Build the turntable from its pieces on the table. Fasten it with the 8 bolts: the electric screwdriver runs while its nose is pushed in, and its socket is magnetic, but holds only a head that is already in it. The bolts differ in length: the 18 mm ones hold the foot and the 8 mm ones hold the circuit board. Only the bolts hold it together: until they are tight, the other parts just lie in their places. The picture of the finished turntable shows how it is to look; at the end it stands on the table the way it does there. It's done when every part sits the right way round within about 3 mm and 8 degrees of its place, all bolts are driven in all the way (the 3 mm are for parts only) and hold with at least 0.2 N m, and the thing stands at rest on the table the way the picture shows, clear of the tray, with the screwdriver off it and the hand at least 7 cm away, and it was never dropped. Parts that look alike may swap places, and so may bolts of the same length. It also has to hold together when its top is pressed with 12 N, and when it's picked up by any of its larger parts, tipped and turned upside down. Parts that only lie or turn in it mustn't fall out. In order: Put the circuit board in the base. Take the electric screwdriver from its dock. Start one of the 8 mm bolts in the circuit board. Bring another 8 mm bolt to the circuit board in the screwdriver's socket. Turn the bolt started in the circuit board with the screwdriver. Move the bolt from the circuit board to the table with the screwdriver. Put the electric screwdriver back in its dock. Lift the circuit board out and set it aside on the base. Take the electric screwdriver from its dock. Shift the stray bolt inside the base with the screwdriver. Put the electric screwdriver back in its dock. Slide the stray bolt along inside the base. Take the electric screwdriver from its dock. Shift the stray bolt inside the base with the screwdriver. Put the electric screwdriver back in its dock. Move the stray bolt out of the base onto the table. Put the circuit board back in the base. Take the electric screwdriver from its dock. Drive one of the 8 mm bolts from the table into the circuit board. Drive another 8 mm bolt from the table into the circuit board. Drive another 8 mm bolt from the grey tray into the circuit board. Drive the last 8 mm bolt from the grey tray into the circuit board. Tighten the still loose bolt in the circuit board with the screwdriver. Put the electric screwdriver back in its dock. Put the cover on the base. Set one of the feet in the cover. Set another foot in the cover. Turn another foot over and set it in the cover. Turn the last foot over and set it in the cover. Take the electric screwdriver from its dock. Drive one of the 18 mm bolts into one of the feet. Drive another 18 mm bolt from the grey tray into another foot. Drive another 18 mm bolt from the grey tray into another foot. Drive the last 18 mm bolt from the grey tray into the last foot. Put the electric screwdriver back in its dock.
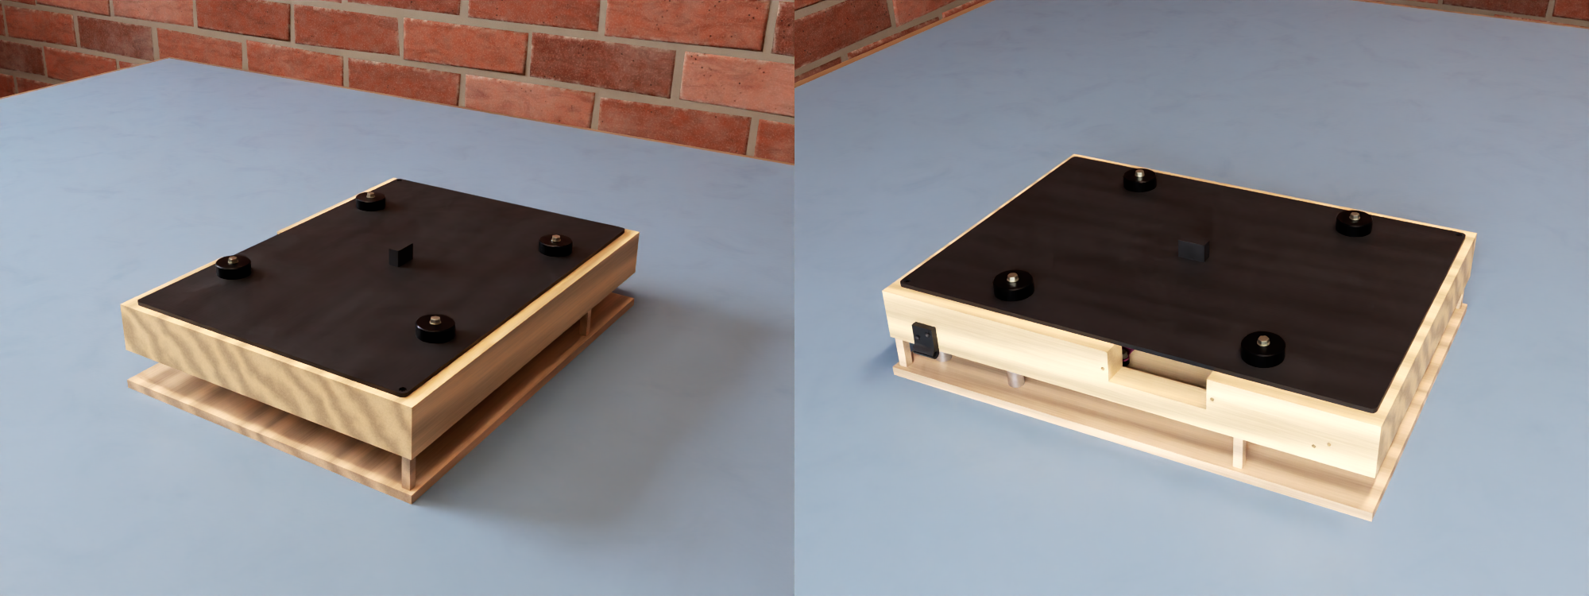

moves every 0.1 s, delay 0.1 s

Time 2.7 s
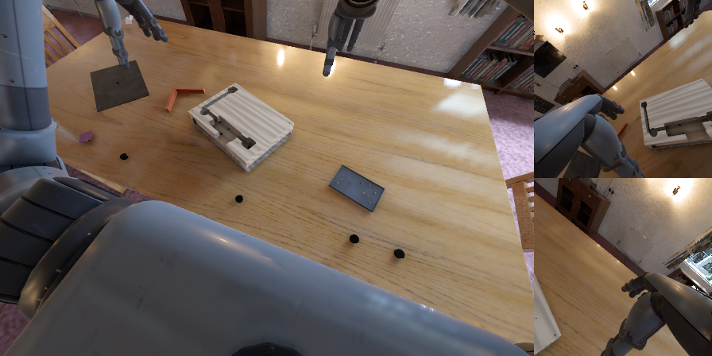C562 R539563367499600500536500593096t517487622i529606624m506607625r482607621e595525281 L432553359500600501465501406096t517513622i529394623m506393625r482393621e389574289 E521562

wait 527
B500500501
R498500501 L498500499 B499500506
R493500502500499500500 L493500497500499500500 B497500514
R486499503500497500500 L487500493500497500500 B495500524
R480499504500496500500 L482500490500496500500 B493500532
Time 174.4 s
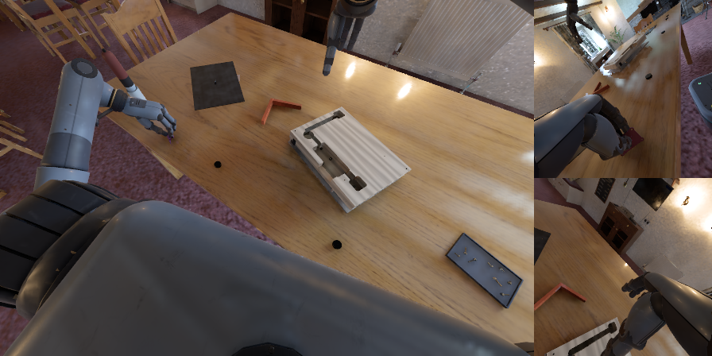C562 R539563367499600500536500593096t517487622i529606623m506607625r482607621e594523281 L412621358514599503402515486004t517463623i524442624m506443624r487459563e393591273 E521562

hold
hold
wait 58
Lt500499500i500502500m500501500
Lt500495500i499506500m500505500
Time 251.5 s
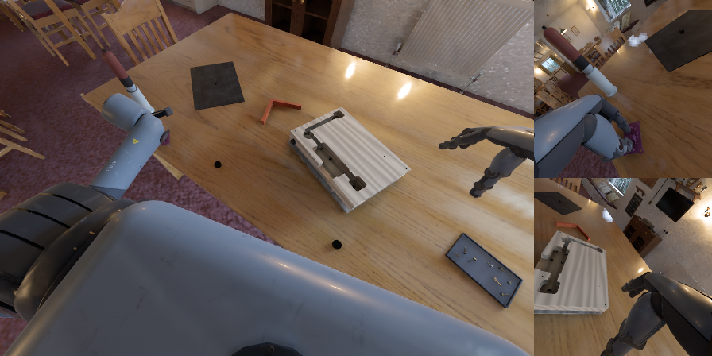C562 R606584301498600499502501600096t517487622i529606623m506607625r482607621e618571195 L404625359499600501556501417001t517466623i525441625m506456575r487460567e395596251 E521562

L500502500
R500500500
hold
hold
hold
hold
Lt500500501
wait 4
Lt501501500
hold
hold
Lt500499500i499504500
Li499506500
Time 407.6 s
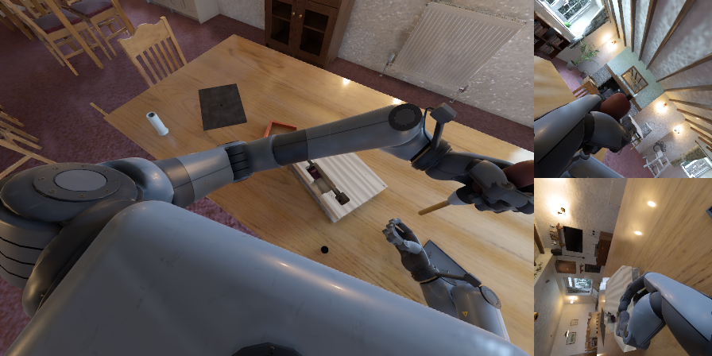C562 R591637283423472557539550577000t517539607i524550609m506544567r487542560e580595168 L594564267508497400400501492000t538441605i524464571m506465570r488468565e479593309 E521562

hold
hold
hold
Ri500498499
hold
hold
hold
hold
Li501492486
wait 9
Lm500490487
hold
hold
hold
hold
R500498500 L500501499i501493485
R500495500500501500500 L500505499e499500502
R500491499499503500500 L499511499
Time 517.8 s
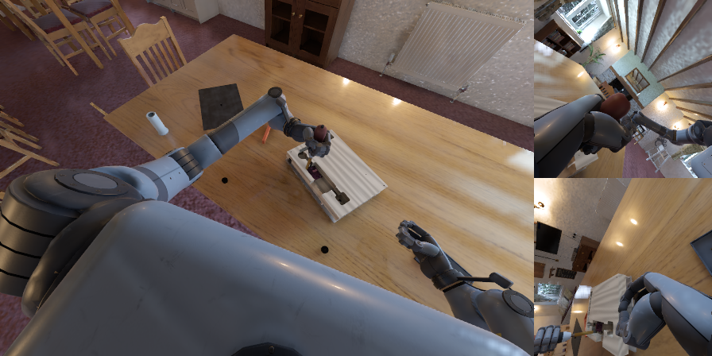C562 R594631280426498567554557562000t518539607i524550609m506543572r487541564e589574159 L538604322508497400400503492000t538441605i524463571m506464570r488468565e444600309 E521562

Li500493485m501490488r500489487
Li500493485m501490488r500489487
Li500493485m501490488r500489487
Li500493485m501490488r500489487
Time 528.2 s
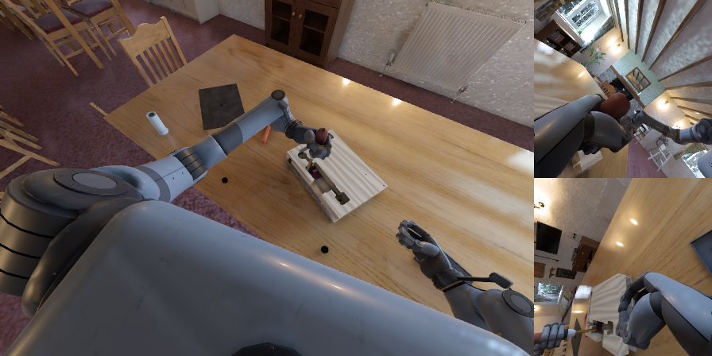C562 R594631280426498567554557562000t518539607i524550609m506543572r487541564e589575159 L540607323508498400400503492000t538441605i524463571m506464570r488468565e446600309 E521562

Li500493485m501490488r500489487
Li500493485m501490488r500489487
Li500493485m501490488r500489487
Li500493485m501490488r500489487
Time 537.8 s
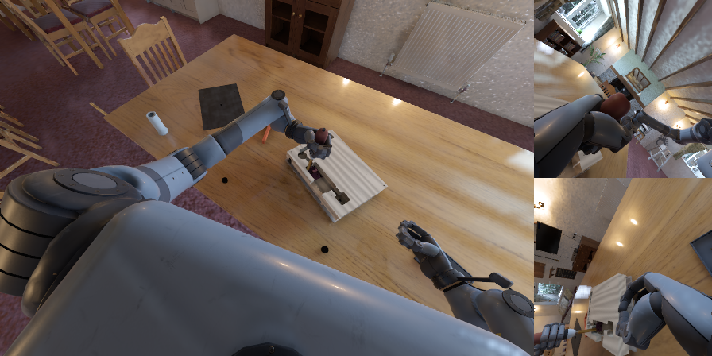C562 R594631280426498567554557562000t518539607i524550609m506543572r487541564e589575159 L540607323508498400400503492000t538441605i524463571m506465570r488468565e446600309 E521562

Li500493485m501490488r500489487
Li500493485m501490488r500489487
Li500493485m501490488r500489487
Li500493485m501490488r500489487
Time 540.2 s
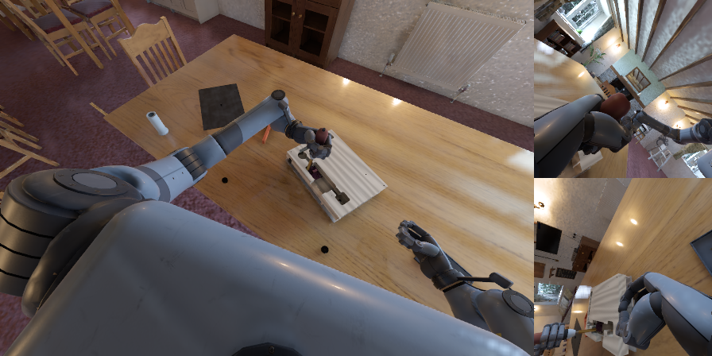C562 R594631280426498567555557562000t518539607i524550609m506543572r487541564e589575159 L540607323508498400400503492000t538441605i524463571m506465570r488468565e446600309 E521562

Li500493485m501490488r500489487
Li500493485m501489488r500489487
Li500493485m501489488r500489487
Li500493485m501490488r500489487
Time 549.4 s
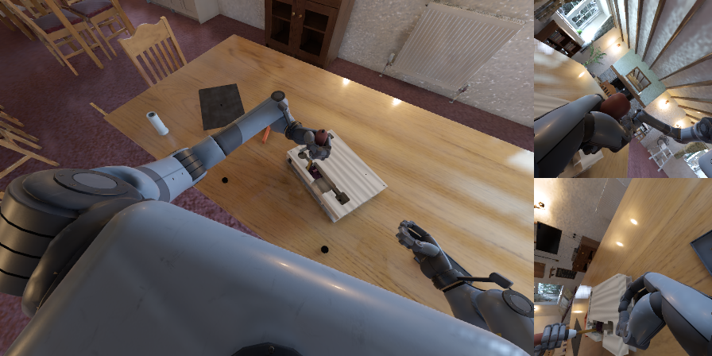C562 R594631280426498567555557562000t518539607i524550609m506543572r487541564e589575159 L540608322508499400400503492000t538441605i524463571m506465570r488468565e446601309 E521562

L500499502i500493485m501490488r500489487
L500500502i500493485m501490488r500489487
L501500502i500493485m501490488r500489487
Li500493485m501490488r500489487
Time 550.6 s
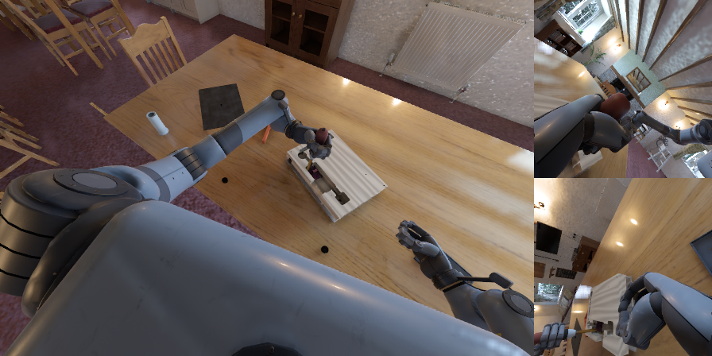C562 R594631280426498567555557562000t518539607i524550609m506543572r487541564e589575159 L540607323508498400400502492000t538441605i524463571m506465570r488468565e446600309 E521562

Li500493485m501490488r500489487
Li500493485m501490488r500489487
Li500493485m501490488r500489487
Li500493485m501490488r500489487
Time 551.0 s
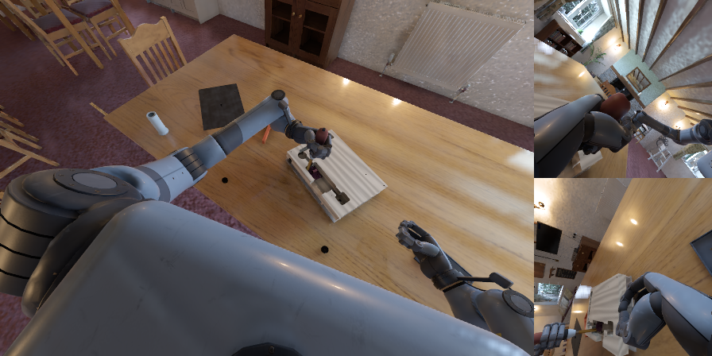C562 R594631280426498567555557562000t518539607i524550609m506543572r487541564e589575159 L540607323508498400400502492000t538441605i524463571m506465570r488468565e446600309 E521562

Li500493485m501490488r500489487
Li500493485m501490488r500489487
Li500493485m501490488r500489487
Li500493485m501490488r500489487
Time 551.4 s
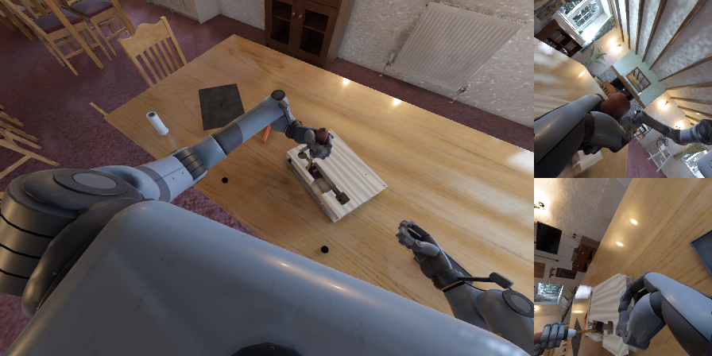C562 R594631280426498567555557562000t518539607i524550609m506543572r487541564e589575159 L540607323508498400400502492000t538441605i524463571m506465570r488468565e446600309 E521562

Li500493485m501490488r500489487
Li500493485m501490488r500489487
Li500493485m501490488r500489487
Li500493485m501490488r500489487
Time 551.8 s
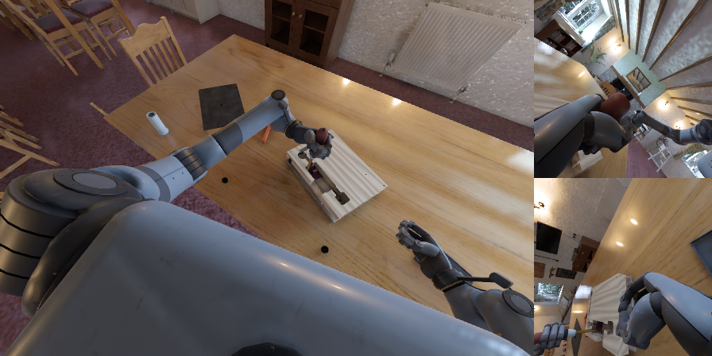C562 R594631280426498567555557562000t518539607i524550609m506543572r487541564e589575159 L540607323508498400400502492000t538441605i524463571m506465570r488468565e446600309 E521562

Li500493485m501490488r500489487
Li500493485m501490488r500489487
Li500493485m501490488r500489487
Li500493485m501490488r500489487
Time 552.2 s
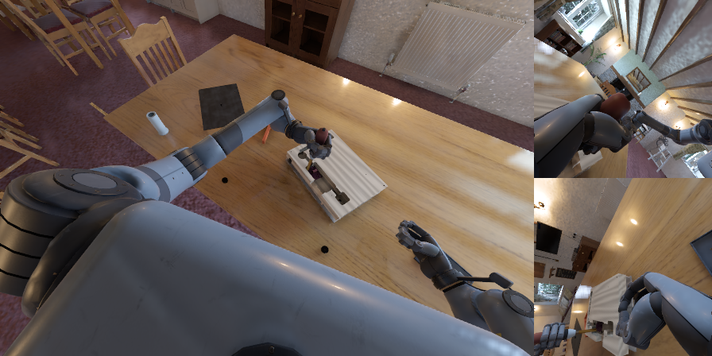C562 R594631280426498567555557562000t518539607i524550609m506543572r487541564e589575159 L540607323508498400400502492000t538441605i524463571m506465570r488468565e446600309 E521562

Li500493485m501490488r500489487
Li500493485m501490488r500489487
Li500493485m501490488r500489487
Li500493485m501490488r500489487
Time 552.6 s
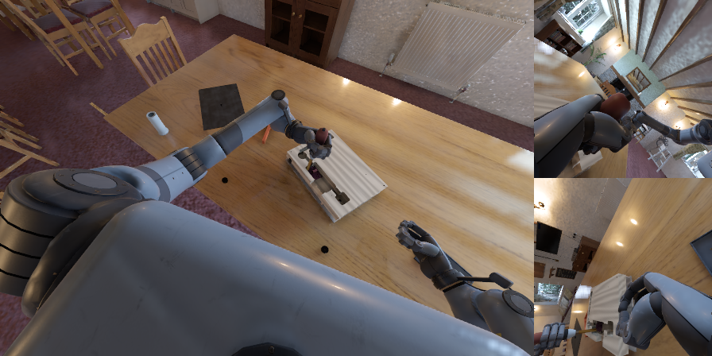C562 R594631280426498567555557562000t518539607i524550609m506543572r487541564e589575159 L540607323508498400400502492000t538441605i524463571m506465570r488468565e446600309 E521562

Li500493485m501490488r500489487
Li500493485m501490488r500489487
Li500493485m501490488r500489487
Li500493485m501490488r500489487
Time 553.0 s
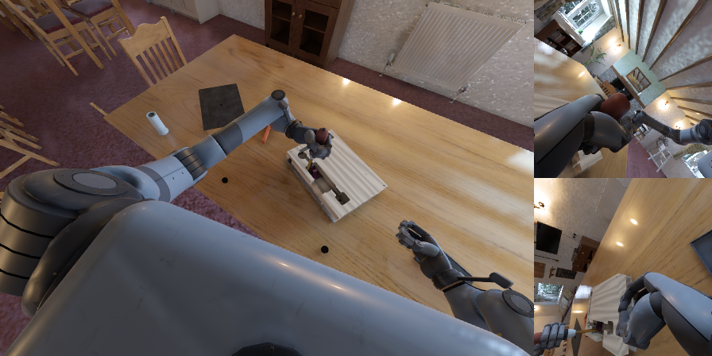C562 R594631280426498567555557562000t518539607i524550609m506543572r487541564e589575159 L540607323508498400400502492000t538441605i524463571m506465570r488468565e446600309 E521562

Li500493485m501490488r500489487
Li500493485m501490488r500489487
Li500493485m501490488r500489487
Li500493485m501490488r500489487
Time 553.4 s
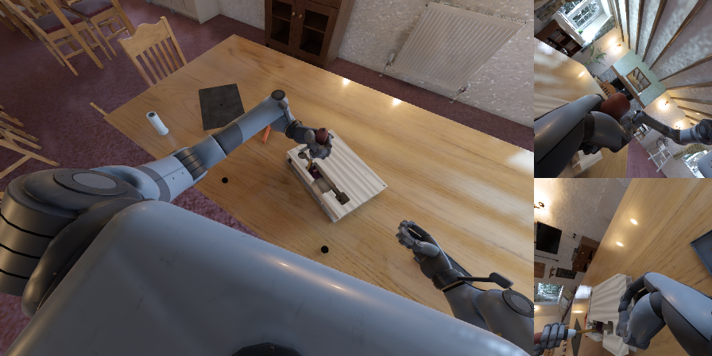C562 R594631280426498567555557562000t518539607i524550609m506543572r487541564e589575159 L540607323508498400400502492000t538441605i524463571m506465570r488468565e446600309 E521562

Li500493485m501490488r500489487
Li500493485m501490488r500489487
Li500493485m501490488r500489487
Li500493485m501490488r500489487
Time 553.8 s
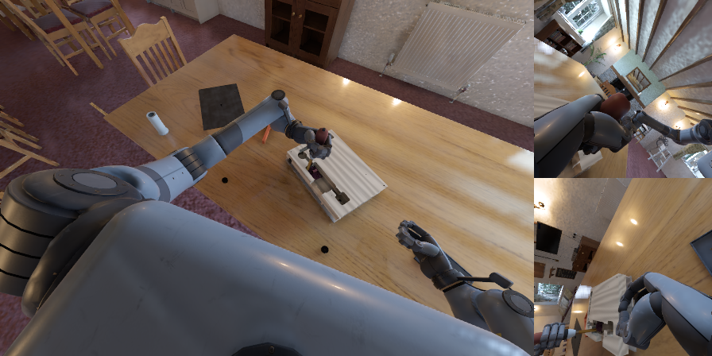C562 R594631280426498567555557562000t518539607i524550609m506543572r487541564e589575159 L540607323508498400400502492000t538441605i524463571m506465570r488468565e446600309 E521562

Li500493485m501490488r500489487
Li500493485m501490488r500489487
Li500493485m501490488r500489487
Li500493485m501490488r500489487
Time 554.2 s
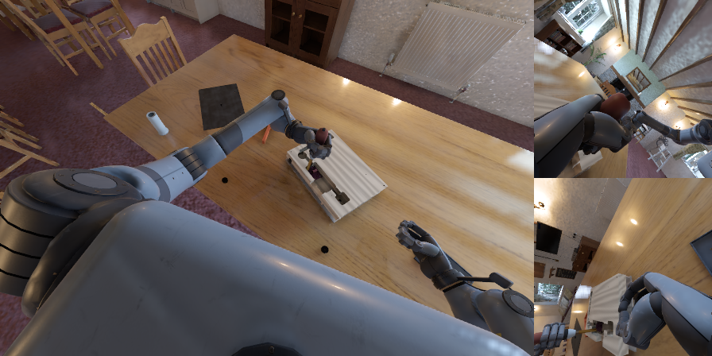C562 R594631280426498567555557562000t518539607i524550609m506543572r487541564e589575159 L540607323508498400400502492000t538441605i524463571m506465570r488468565e446600309 E521562

Li500493485m501490488r500489487
Li500493485m501490488r500489487
Li500493485m501490488r500489487
Li500493485m501490488r500489487
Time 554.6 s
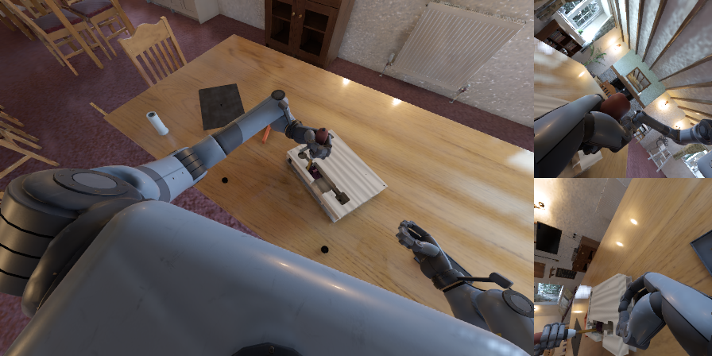C562 R594631280426498567555557562000t518539607i524550609m506543572r487541564e589575159 L540607323508498400400502492000t538441605i524463571m506465570r488468565e446600309 E521562

Li500493485m501490488r500489487
Li500493485m501490488r500489487
Li500493485m501490488r500489487
Li500493485m501490488r500489487
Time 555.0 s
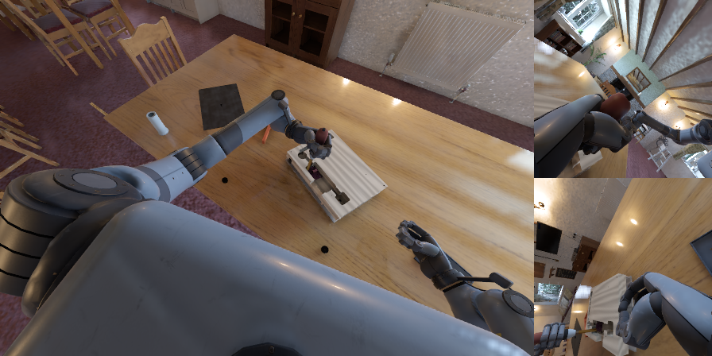C562 R594631280426498567555557562000t518539607i524550609m506543572r487541564e589575159 L540607323508498400400502492000t538441605i524463571m506465570r488468565e446600309 E521562

Li500493485m501490488r500489487
Li500493485m501490488r500489487
Li500493485m501490488r500489487
Li500493485m501490488r500489487
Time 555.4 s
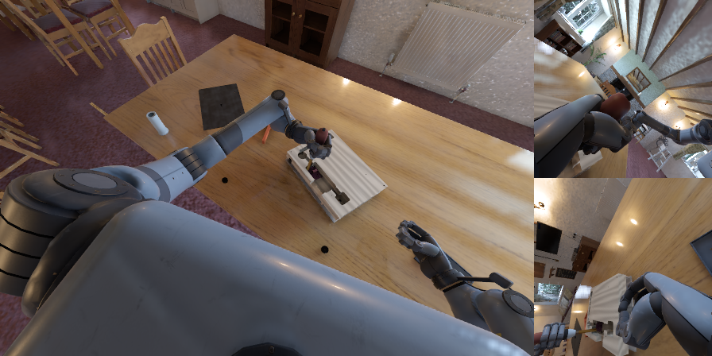C562 R594631280426498567555557562000t518539607i524550609m506543572r487541564e589575159 L540607323508498400400502492000t538441605i524463571m506465570r488468565e446600309 E521562

Li500493485m501490488r500489487
Li500493485m501489488r500489487
Li500493485m501489488r500489487
Li500493485m501490488r500489487
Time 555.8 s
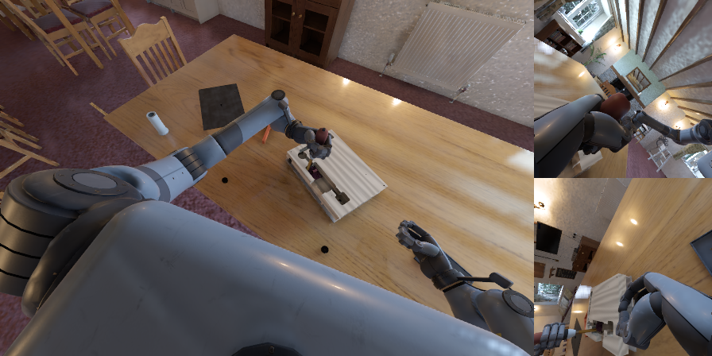C562 R594631280426498567555557562000t518539607i524550609m506543572r487541564e589575159 L540607323508498400400502492000t538441605i524463571m506464570r488468565e446600309 E521562

Li500493485m501490488r500489487
Li500493485m501490488r500489487
Li500493485m501490488r500489487
Li500493485m501490488r500489487
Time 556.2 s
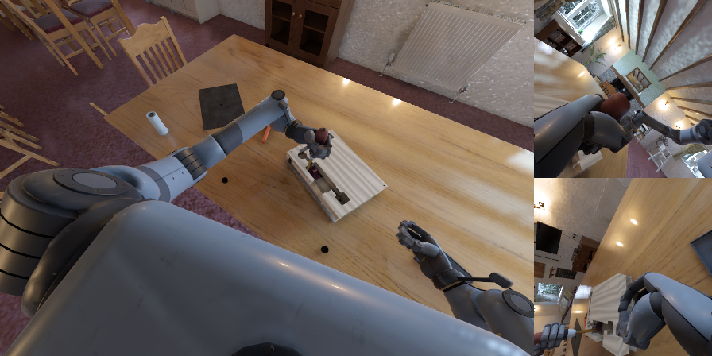C562 R594631280426498567555557562000t518539607i524550609m506543572r487541564e589575159 L540607323508498400400502492000t538441605i524463571m506464570r488468565e446600309 E521562

Li500493485m501490488r500489487
Li500493485m501490488r500489487
Li500493485m501490488r500489487
Li500493485m501490488r500489487
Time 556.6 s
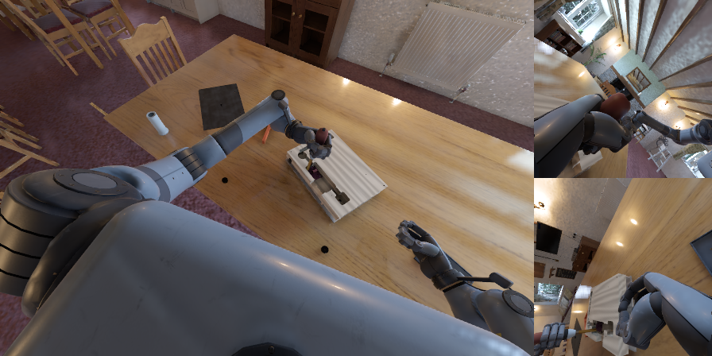C562 R594631280426498567555557562000t518539607i524550609m506543572r487541564e589575159 L540607323508498400400502492000t538441605i524463571m506464570r488468565e446600309 E521562

Li500493485m501490488r500489487
Li500493485m501490488r500489487
Li500493485m501490488r500489487
Li500493485m501490488r500489487
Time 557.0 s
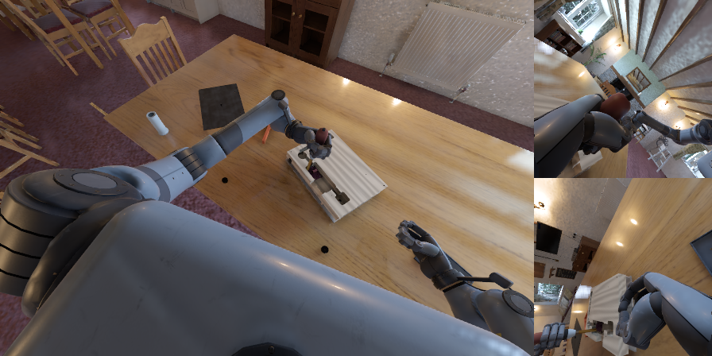C562 R594631280426498567555557562000t518539607i524550609m506543572r487541564e589575159 L540607323508498400400502492000t538441605i524463571m506464570r488468565e446600309 E521562

Li500493485m501490488r500489487
Li500493485m501490488r500489487
Li500493485m501490488r500489487
Li500493485m501490488r500489487
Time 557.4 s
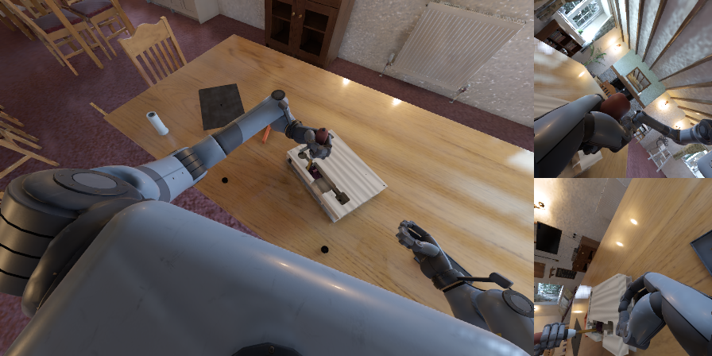C562 R594631280426498567555557562000t518539607i524550609m506543572r487541564e589575159 L540607323508498400400502492000t538441605i524463571m506464570r488468565e446600309 E521562

Li500493485m501490488r500489487
Li500493485m501490488r500489487
Li500493485m501490488r500489487
Li500493485m501490488r500489487
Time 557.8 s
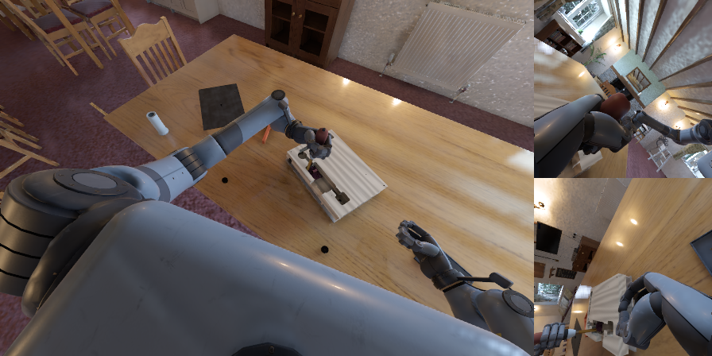C562 R594631280426498567555557562000t518539607i524550609m506543572r487541564e589575159 L540607323508498400400502492000t538441605i524463571m506464570r488468565e446600309 E521562

Li500493485m501490488r500489487
Li500493485m501490488r500489487
Li500493485m501490488r500489487
Li500493485m501490488r500489487
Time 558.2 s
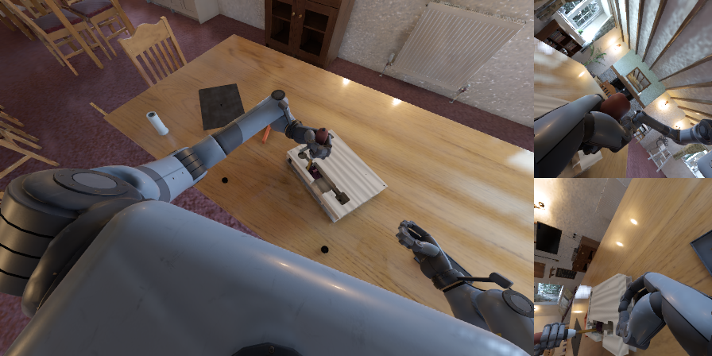C562 R594631280426498567555557562000t518539607i524550609m506543572r487541564e589575159 L540607323508498400400502492000t538441605i524463571m506464570r488468565e446600309 E521562

Li500493485m501490488r500489487
Li500493485m501490488r500489487
Li500493485m501490488r500489487
Li500493485m501490488r500489487
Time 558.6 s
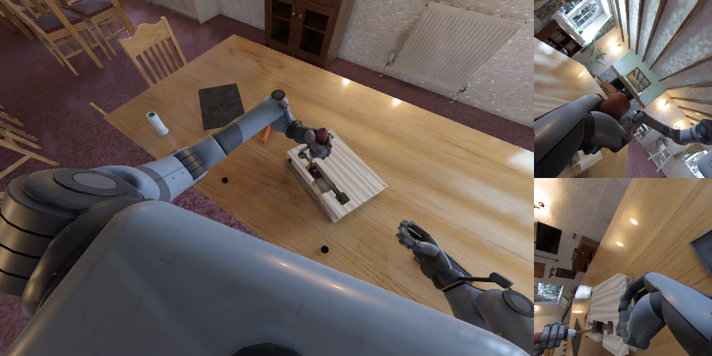C562 R594631280426498567555557562000t518539607i524550609m506543572r487541564e589575159 L540607323508498400400502492000t538441605i524463571m506464570r488468565e446600309 E521562

Li500493485m501490488r500489487
Li500493485m501490488r500489487
Li500493485m501490488r500489487
Li500493485m501490488r500489487
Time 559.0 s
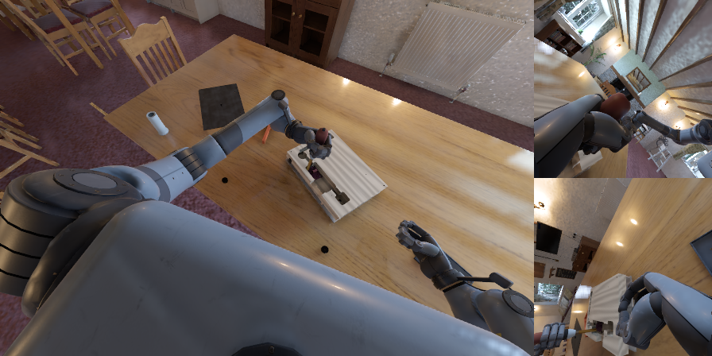C562 R594631280426498567555557562000t518539607i524550609m506543572r487541564e589575159 L540607323508498400400502492000t538441605i524463571m506464570r488468565e446600309 E521562

Li500493485m501490488r500489487
Li500493485m501490488r500489487
Li500493485m501490488r500489487
Li500493485m501490488r500489487
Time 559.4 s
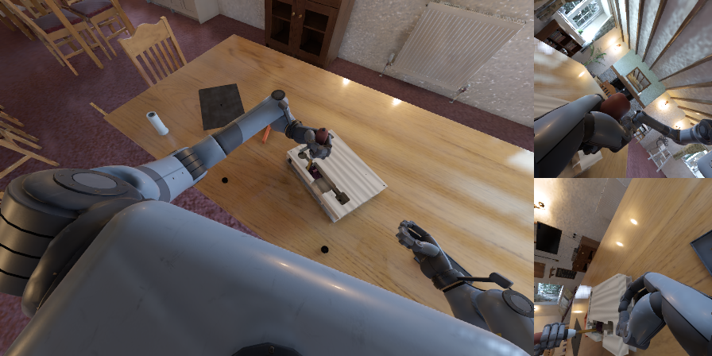C562 R594631280426498567555557562000t518539607i524550609m506543572r487541564e589575159 L540607323508498400400502492000t538441605i524463571m506464570r488468565e446600309 E521562

Li500493485m501490488r500489487
Li500493485m501490488r500489487
Li500493485m501490488r500489487
Li500493485m501490488r500489487
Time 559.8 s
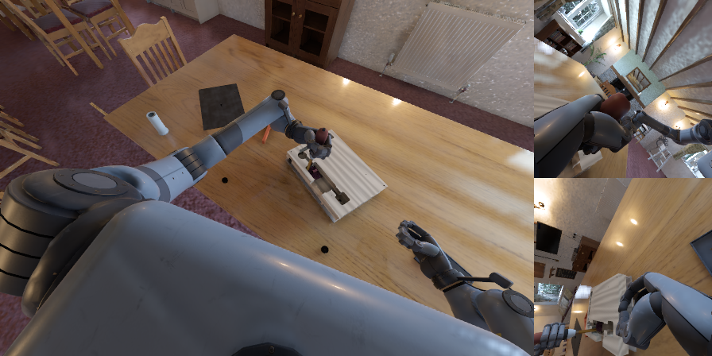C562 R594631280426498567555557562000t518539607i524550609m506543572r487541564e589575159 L540607323508498400400502492000t538441605i524463571m506464570r488468565e446600309 E521562

Li500493485m501490488r500489487
Li500493485m501490488r500489487
Li500493485m501490488r500489487
Li500493485m501490488r500489487
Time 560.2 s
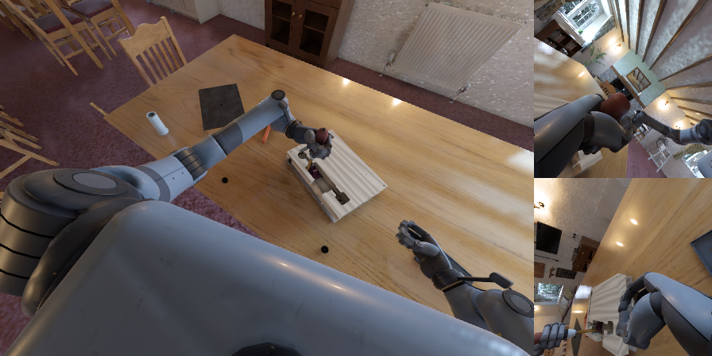C562 R594631280426498567555557562000t518539607i524550609m506543572r487541564e589575159 L540607323508498400400502492000t538441605i524463571m506464570r488468565e446600309 E521562

Li500493485m501490488r500489487
Li500493485m501490488r500489487
Li500493485m501490488r500489487
Li500493485m501490488r500489487
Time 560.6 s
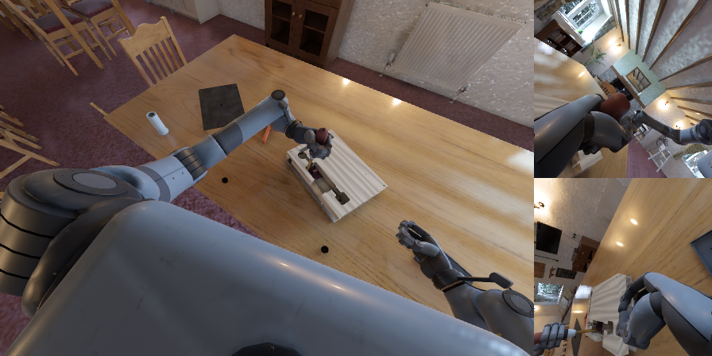C562 R594631280426498567555557562000t518539607i524550609m506543572r487541564e589575159 L540607323508498400400502492000t538441605i524463571m506464570r488468565e446600309 E521562

Li500493485m501490488r500489487
Li500493485m501490488r500489487
L499500501i500493485m501490488r500489487
L499498501i500493485m501490487r500489487
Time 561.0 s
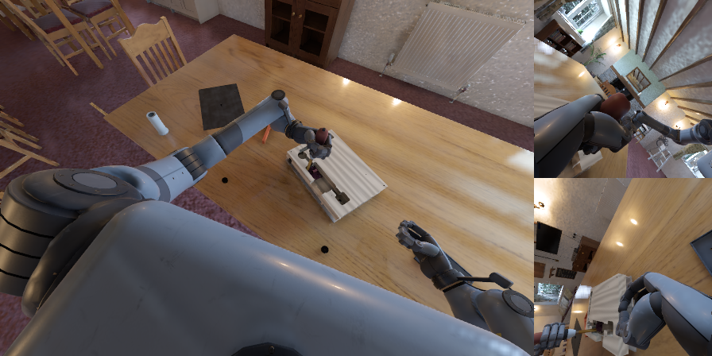C562 R594631280426498567555557562000t518539607i524550609m506543572r487541564e589575159 L540607323508498400400502492000t538441605i524463571m506464570r488468565e446600309 E521562

L500497501i500493485m501490487r500489487
L501495501i500493485m501490487r500489487
L501491500i500493485m501490488r500489487
L501488499i500493485m501490488r500489487
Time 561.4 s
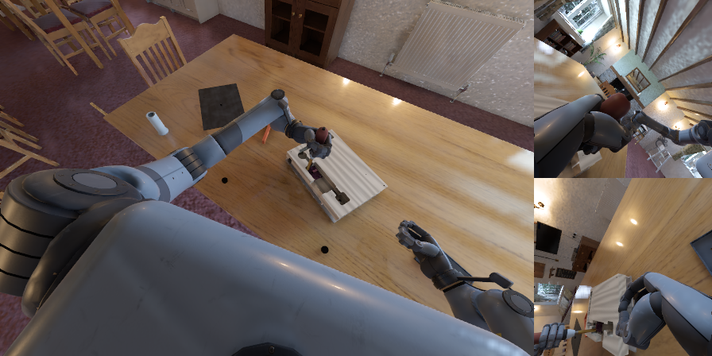C562 R594631280426498567554557562000t518539607i524550609m506543572r487541564e589574159 L540606323508497400400503492000t538441605i524463571m506465570r488468565e446600309 E521562

L500485499i500493485m501490488r500489487
L500485500i500493485m501490488r500489487
L500490500i500493485m501490488r500489487
Li500493485m501490488r500489487
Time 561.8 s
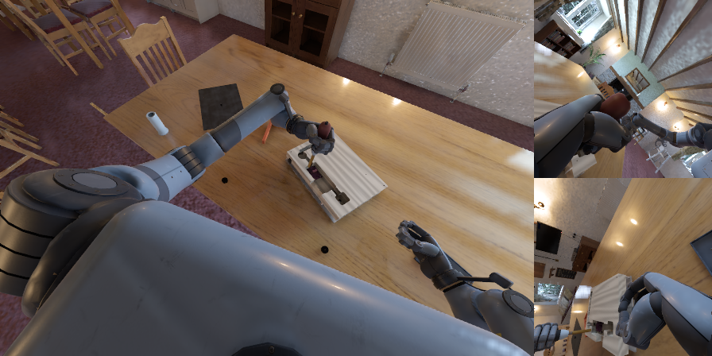C562 R594631280426498567554557562000t518539607i524550609m506543572r487541564e589574159 L540600323508497400400503492000t538441605i524463571m506465570r488468565e445600310 E521562

Li500493485m501490488r500489487
Li500493485m501490488r500489487
Li500493485m501490488r500489487
Li500493485m501490488r500489487
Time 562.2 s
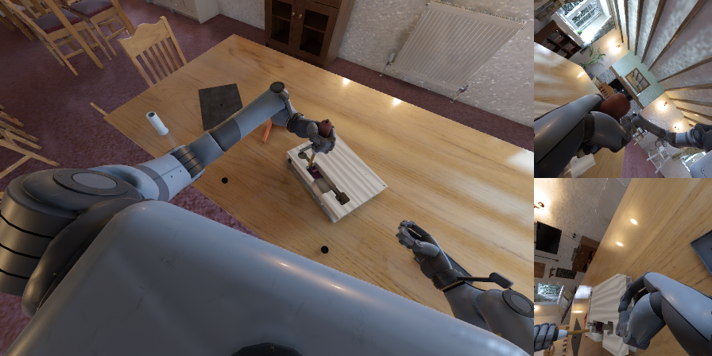C562 R594631280426498567554557562000t518539607i524550609m506543572r487541564e589574159 L540600323508497400400503492000t538441605i524463571m506465570r488468565e445600310 E521562

Li500493485m501490488r500489487
Li500493485m501490488r500489487
Li500493485m501490488r500489487
Li500493485m501490488r500489487
Li500493485m501490488r500489487
Li500493485m501490488r500489487
Li500493485m501490488r500489487
Li500493485m501490488r500489487
Li500493485m501490488r500489487
Li500493485m501490488r500489487
Li500493485m501490488r500489486
Li500493485m501490488r500489486
Li500493485m501490488r500489487
Li500493485m501490488r500489487
